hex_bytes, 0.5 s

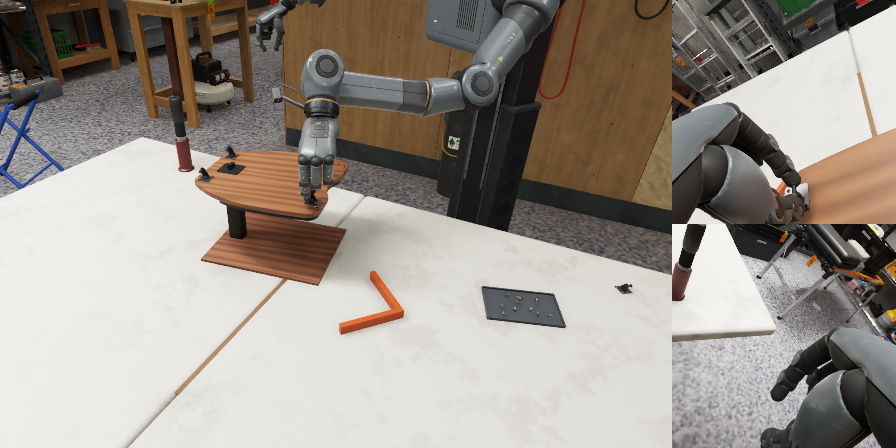R -213 353 1649, 0 100 1, -98 0 -20, 12, tips 17 26 123, 25 67 125, 6 44 75, -13 40 67. L -37 430 791, 0 100 -1, 2 1 100, 1, tips 17 -34 123, 24 -56 125, 6 -45 65, -13 -42 58. Base. Camera 1406, 1 54 84, 100 -2 0

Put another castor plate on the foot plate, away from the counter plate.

800800800800800800DDE8008008008008008008008008008008008007EE7EC8218127FA748FFF800800800800800800800800800800800800800800800
